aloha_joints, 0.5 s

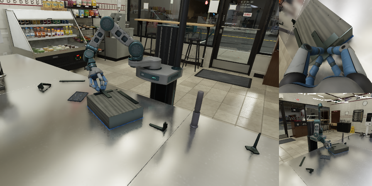R joints 22 27 43 113 -50 40 84, 530 -107 854, 19 68 -71, -20 -68 -70, 16, tips 0 -18 154, 20 0 155, 0 17 154, -20 0 155. Torso joints 588. Base. Camera 1308 776 1358, -74 -53 -41, -60 80 5
[0.389, 0.466, 0.757, 1.978, -0.865, 0.690, 1.470, 0.10, 0.000, -0.018, 0.154, 0.020, 0.000, 0.155, 0.000, 0.017, 0.154, -0.020, 0.000, 0.155, 0.588, 0.000, 0.000, 0.000]

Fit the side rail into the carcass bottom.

[0.388, 0.467, 0.731, 1.985, -0.877, 0.702, 1.488, 0.00, 0.000, -0.005, 0.147, -0.006, 0.000, 0.139, 0.000, -0.005, 0.140, 0.006, 0.000, 0.139, 0.588, 0.000, 0.000, 0.000]
